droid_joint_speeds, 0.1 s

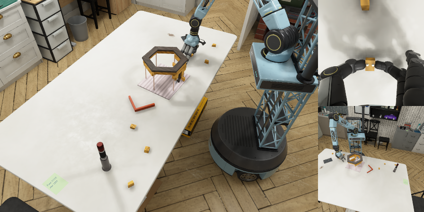R joints 49 45 19 117 -29 21 -66, 547 -295 18, 4 5 -100, 53 84 6, 19, tips 0 -25 158, 30 102 173, 0 18 160, -30 101 174. Torso joints 504. Base. Camera 581 1306 1154, 9 -67 -73, -99 -13 0

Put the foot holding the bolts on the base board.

[-0.01, -0.33, 0.02, 0.08, 0.31, 0.16, 0.35, 0.97, 0.000, 0.000, 0.000, 0.000, 0.000, 0.000, 0.000, 0.000, 0.000, 0.000, 0.000, 0.000, 0.000, 0.000, 0.000, 0.00]
